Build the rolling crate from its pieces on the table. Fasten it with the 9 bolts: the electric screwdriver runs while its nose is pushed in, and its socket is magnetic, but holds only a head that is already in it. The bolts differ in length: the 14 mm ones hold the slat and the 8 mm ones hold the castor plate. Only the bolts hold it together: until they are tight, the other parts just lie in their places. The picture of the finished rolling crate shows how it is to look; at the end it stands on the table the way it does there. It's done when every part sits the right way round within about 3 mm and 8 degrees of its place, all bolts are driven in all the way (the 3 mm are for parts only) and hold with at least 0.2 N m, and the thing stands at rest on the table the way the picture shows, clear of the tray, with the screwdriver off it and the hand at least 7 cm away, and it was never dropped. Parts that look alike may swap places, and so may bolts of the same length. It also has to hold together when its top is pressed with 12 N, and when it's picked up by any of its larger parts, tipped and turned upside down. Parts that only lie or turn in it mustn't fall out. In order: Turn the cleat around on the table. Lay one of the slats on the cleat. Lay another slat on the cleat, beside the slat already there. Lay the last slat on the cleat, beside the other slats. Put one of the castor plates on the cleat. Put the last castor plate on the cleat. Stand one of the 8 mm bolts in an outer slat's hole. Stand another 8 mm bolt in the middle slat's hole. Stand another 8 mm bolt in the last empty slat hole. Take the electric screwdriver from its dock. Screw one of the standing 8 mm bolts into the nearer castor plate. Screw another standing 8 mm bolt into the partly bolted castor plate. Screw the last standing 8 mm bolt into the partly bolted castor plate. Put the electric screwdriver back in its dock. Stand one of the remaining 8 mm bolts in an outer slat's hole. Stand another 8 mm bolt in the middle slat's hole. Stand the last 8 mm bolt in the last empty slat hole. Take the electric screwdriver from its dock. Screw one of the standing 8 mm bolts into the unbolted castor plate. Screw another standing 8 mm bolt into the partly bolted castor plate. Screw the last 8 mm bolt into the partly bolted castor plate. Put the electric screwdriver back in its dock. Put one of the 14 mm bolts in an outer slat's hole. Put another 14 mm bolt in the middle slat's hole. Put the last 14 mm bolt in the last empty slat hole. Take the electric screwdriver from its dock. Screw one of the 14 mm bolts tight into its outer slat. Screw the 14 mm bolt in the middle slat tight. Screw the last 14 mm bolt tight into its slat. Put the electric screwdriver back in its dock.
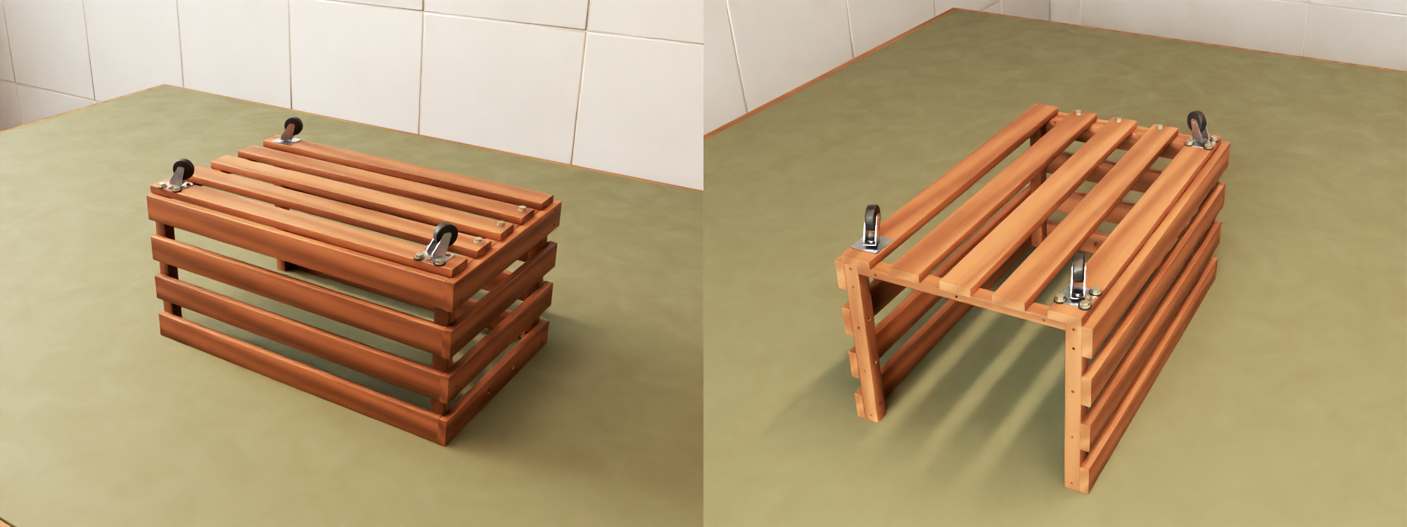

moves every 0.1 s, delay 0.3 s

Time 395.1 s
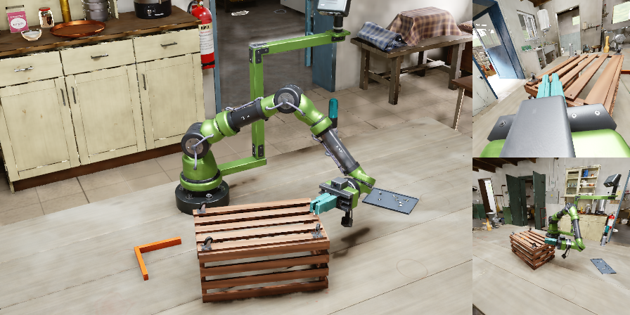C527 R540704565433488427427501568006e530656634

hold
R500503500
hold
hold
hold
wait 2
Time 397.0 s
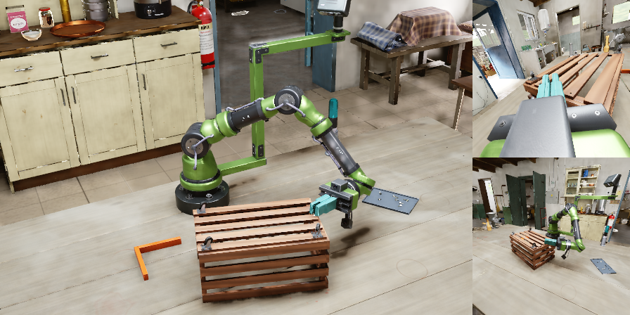C527 R540705565433488427427501568006e531657634

hold
hold
R500500500500500500514
R500500500500500500506
hold
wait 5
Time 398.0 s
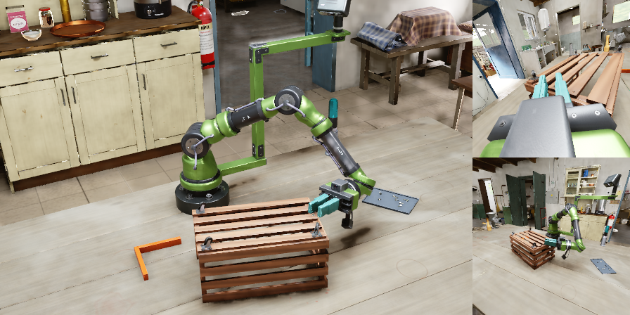C527 R540705565433488427427501568012e531657634

hold
hold
hold
hold
hold
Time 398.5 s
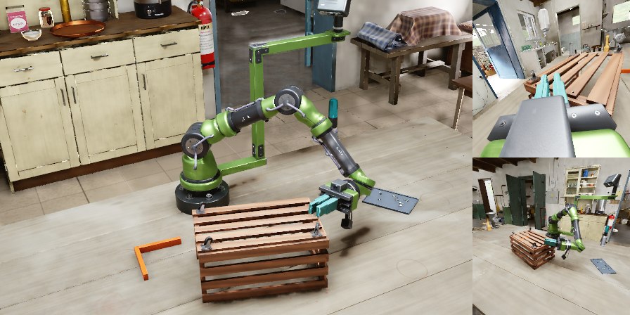C527 R540705565433488427427501568012e531657634

hold
hold
hold
hold
hold
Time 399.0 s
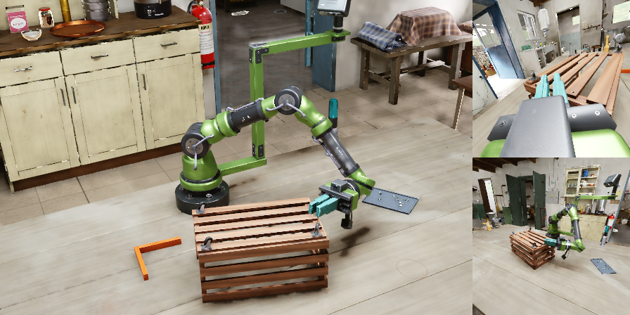C527 R540705565433488427427501568012e531657634

hold
hold
hold
hold
hold
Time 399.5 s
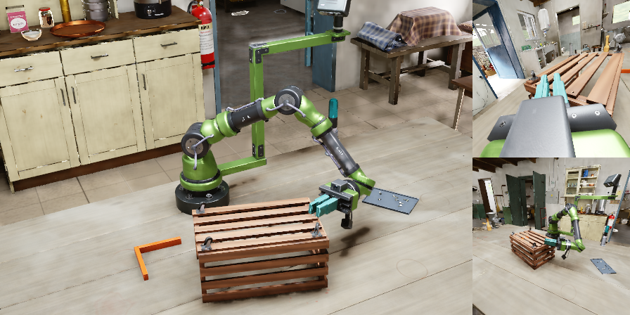C527 R540705565433488427427501568012e531657634

hold
hold
hold
hold
hold
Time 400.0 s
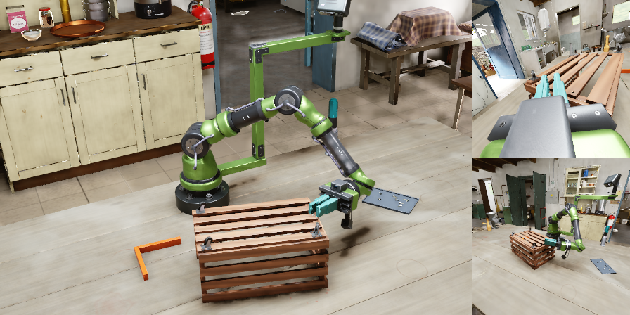C527 R540705565433488427427501568012e531657634

hold
hold
hold
hold
hold
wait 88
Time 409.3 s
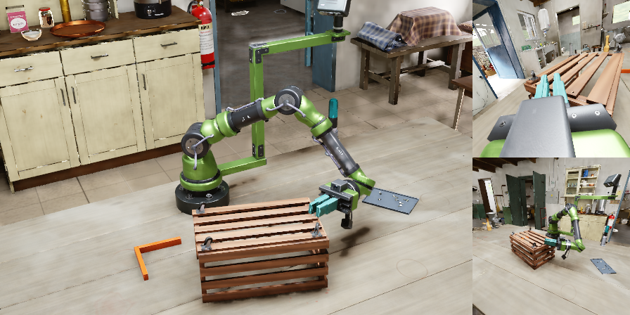C527 R540705565433488427427501568012e531657634

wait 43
R500498500
R501497500
R501493500
R501490501
R502487502
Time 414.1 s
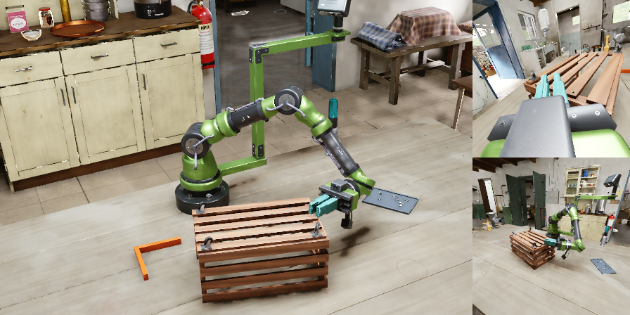C527 R540704565433488427427501568012e531656634

R503486503501500499500
R506488508505500495500
R509493514510500491500
R515500520515500486500
R520507525519500482500
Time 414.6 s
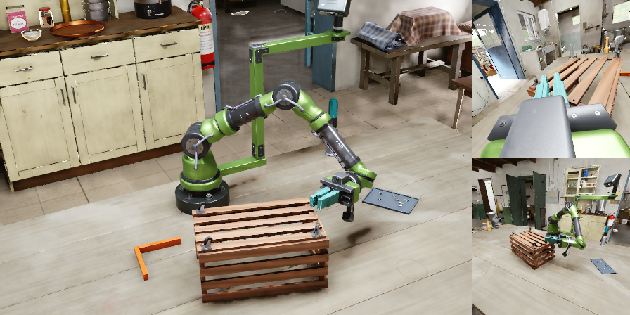C527 R541698567432490427427501568012e528651637

R524513529522500479500
R526517530524500477500
R526520531525500477500
R526522532524500477500
R526522532524501477500e486492481
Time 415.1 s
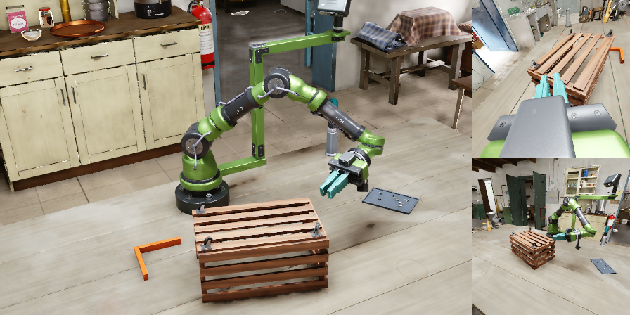C527 R551701580437535431427501568012e521642635

R527522532524501477500
R527521533523502478500
R527520535521503479500
R527519534517504483500
R526518532512505488500
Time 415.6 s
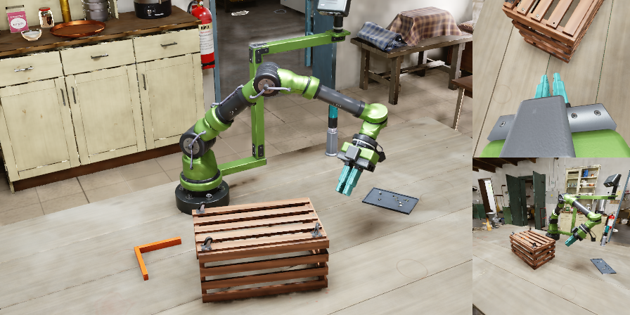C527 R566712597462583460427500569012e514638626

R524519530507506493500
R523520530503506497500
R523519530501506498500
R524517530500506499500
R524516530500506500500e524525513
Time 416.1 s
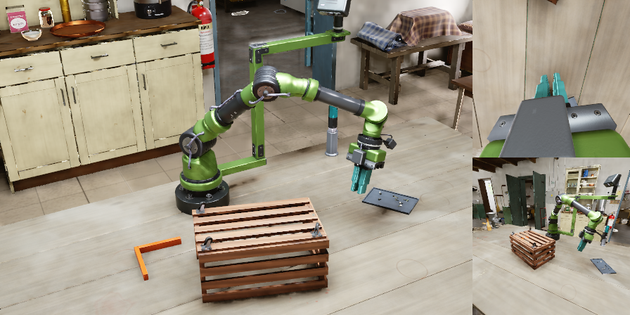C527 R580722615481597483434500575012e518643625

R523517531500506500500
R521516528500505500500
R519514523500505500500
R515510516
R509506511500502499500
